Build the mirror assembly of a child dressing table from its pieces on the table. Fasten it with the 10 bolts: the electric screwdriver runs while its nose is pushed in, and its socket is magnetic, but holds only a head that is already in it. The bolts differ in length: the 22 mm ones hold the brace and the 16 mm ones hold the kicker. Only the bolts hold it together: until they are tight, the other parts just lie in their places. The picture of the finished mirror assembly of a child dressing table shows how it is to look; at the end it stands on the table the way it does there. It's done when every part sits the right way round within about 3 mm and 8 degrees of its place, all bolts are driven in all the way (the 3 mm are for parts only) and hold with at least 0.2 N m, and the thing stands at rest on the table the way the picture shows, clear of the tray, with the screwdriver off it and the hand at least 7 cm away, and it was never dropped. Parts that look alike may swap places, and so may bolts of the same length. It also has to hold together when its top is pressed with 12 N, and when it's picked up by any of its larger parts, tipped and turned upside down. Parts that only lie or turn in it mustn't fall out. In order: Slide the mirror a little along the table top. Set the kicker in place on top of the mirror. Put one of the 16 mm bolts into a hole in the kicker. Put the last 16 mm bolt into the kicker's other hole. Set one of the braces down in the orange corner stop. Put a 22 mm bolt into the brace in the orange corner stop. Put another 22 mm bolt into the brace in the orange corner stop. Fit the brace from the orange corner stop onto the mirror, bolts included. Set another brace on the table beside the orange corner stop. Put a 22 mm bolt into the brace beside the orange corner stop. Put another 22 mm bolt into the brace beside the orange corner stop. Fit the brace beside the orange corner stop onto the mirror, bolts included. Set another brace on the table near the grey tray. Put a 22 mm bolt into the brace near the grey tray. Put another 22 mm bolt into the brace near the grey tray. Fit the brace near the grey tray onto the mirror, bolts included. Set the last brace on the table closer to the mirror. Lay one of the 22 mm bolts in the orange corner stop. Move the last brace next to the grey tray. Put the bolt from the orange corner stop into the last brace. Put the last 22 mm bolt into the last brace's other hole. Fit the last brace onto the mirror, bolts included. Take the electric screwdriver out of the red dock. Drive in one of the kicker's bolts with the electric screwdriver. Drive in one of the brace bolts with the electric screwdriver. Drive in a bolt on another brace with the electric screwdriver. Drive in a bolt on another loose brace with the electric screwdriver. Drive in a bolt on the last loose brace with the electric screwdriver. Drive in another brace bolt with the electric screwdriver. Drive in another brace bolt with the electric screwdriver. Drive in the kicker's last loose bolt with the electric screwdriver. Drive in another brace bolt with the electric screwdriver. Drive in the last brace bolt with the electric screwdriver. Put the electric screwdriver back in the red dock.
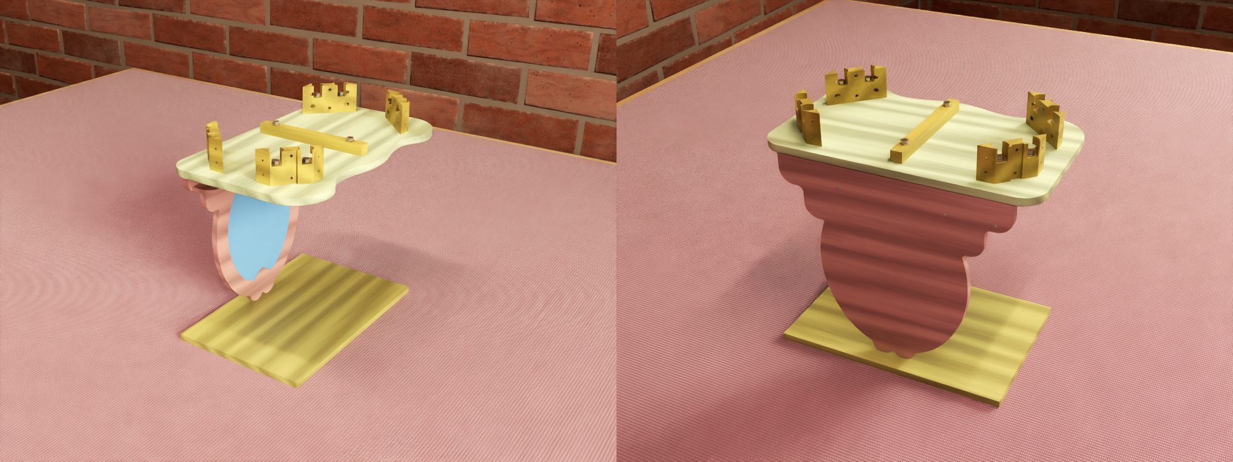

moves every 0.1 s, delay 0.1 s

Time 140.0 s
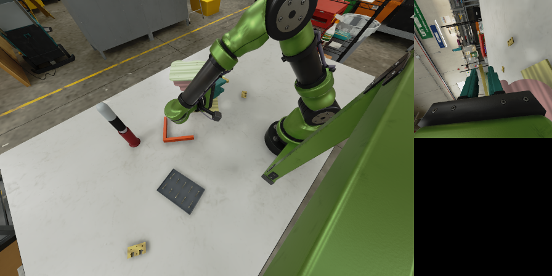C559 R513590363563522574486598483024e532524329

R494493507479500519500
R497493510478500519500
R499493510478500519500
R499494510479500518500
R498495510479500518500
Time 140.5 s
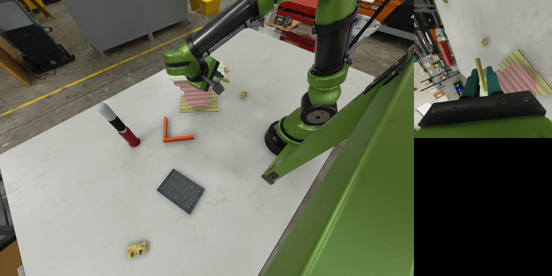C559 R510586367547568556456573448020e552511338

R498495511478500519500
R499495511478500519500
R499495511479500518500
R499496510480500517500
R500497509482500515500
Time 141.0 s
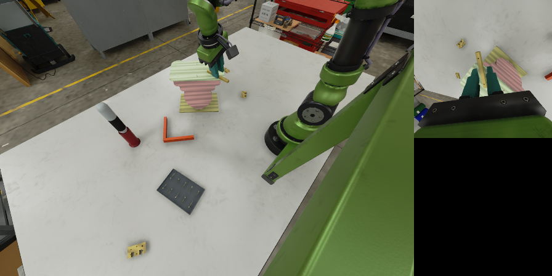C559 R509584373519596522438529427020e569506337

R500501508487500512500
R500507505492500508500
R501510503495500504500
R501510501
R501508500
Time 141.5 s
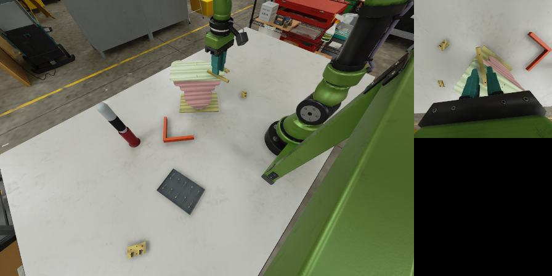C559 R509585376500600501435500424020e573505337

hold
hold
hold
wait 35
R500502500
R499505500
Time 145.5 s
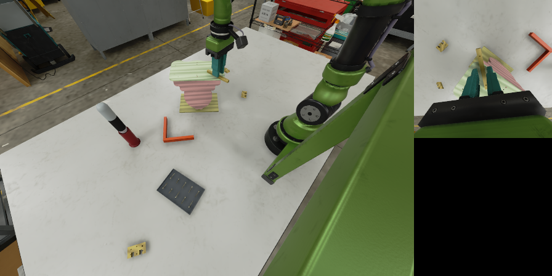C559 R509587376500600500435500424020e572505337

R499507500
R500507500
R501505500
hold
hold
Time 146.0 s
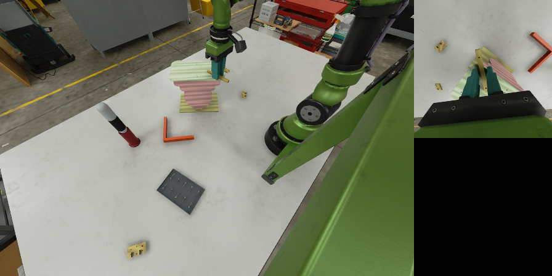C559 R509590376500600500435500424020e571505338

R500500500500499500494
hold
hold
hold
hold
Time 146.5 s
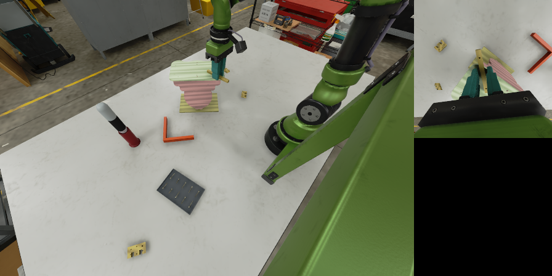C559 R509590376500600500436500423015e571505338

R500500500500501500495
hold
R500500500500500500497
hold
hold
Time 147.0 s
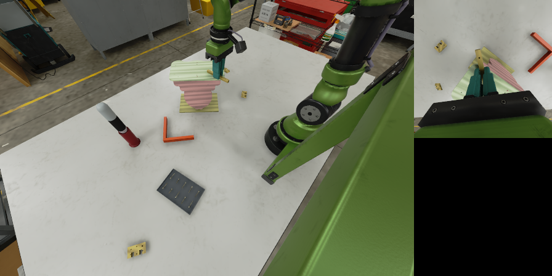C559 R509590376500600500436500423009e571505338

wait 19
R500498500
R500492500
R499486501502500501500
R498483503507502502500
R496482504514504504500
R494480505521506506500
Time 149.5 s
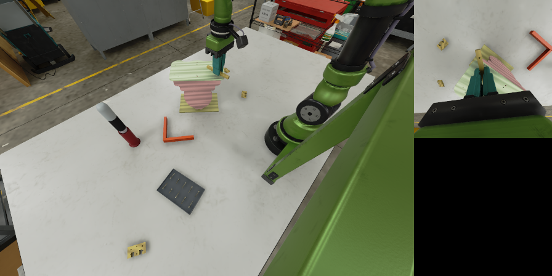C559 R509585377499600505435503424009e573505336

R492477507526507508500
R490475508528508508500
R489474507529508508500
R488474506528508508500
R488475506527508508500
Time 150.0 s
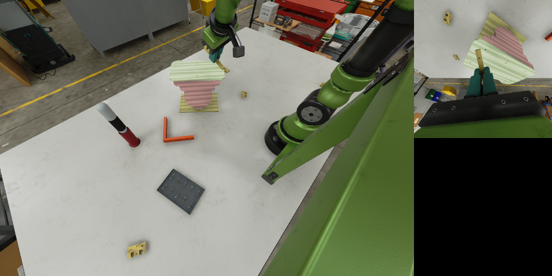C559 R504573380489586550424525440009e581504325

R490479506524507508500
R491484505520505506500
R493492503514503504500
R495499501508502503500
hold
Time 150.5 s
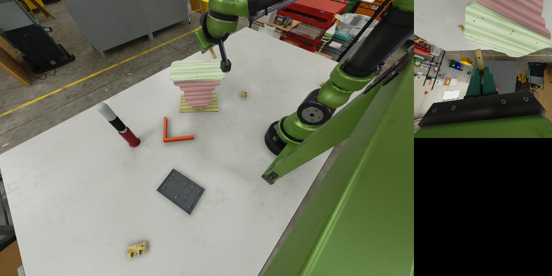C559 R499563383487558580415535461009e579504326

hold
hold
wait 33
R499499500
R499495501
R497492502501501500500
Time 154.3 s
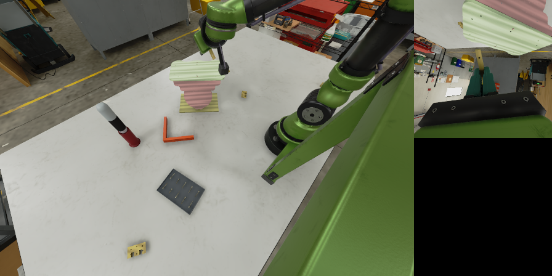C559 R498563383487556582414535463009e578504327

R492492505
R487495507500501500500
R486500508500501500500
R489506506
R494508503501501500500
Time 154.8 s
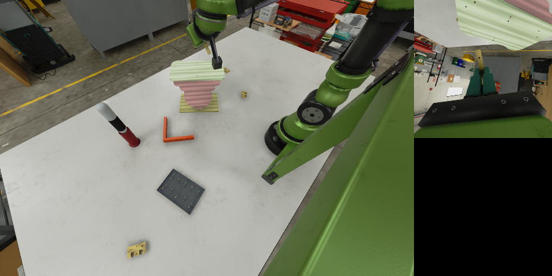C559 R494561386489555582413535465009e574504330

R498507501
R499504500
hold
hold
hold
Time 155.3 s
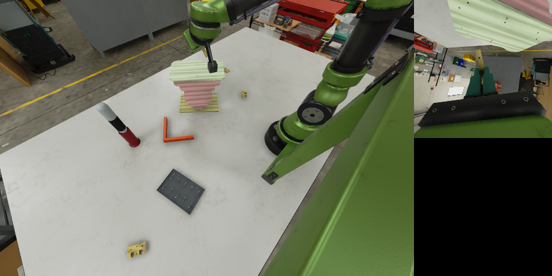C559 R492563386490555583413536466009e571505333

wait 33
R501499500
R503494499
R507489496499499500500
R516489490499498500500
R524493486499498500500
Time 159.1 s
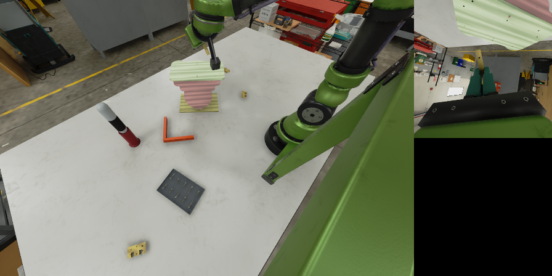C559 R494560385489555582413535465009e573504331

R525502485500498500500
R521509488500498500500
R513511493499498500500
R506509497
R502505499
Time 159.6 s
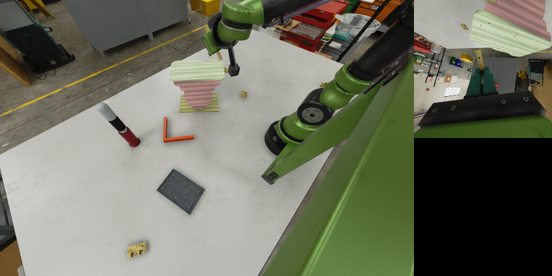C559 R505563379485556582415535461009e585504320

hold
hold
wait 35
R499498500
R497493502
R491490506501501500500
